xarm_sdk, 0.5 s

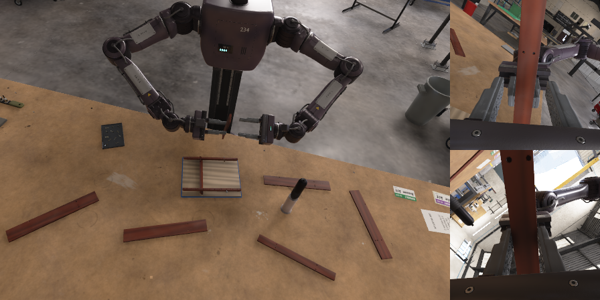R 455 -20 236, 0 100 1, -87 0 50, 28. L 483 46 279, 0 -100 0, -87 0 50, 48. Base. Camera 1229 -95 1038, -63 8 -77, -3 99 12
right.set_servo_cartesian([454.8, -20.2, 235.6, 89.4, 60.2, 179.3])
right.set_gripper_position(216)
left.set_servo_cartesian([482.8, 45.8, 279.1, 90.4, -60.0, -0.5])
left.set_gripper_position(374)
base.move(0.0, 0.0, 0.0)

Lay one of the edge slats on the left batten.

right.set_servo_cartesian([455.6, -10.0, 235.2, 90.3, 60.2, 180.1])
right.set_gripper_position(170)
left.set_servo_cartesian([484.5, 56.3, 277.6, 89.4, -59.9, 0.5])
base.move(-1.3, -2.8, -0.5)
